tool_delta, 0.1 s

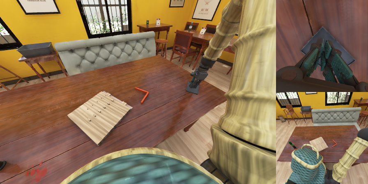R 467 501 601, -4 100 0, 4 0 100, 6. Base. Camera 550, 0 69 72, 100 0 0

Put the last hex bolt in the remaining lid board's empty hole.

R532489473500505497494 B500500500
